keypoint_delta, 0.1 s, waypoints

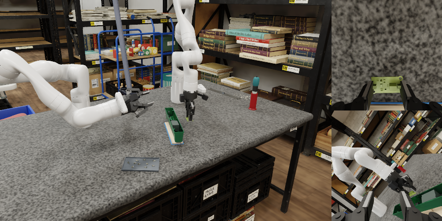R -81 407 1164, 81 -8 58, 41 79 -46, 45. L 132 568 1354, 0 100 1, 14 1 -99, 45. Camera 628, 0 37 93, 100 -1 0

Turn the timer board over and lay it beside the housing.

R499499501503502499501503498 L501504501497500507500502489
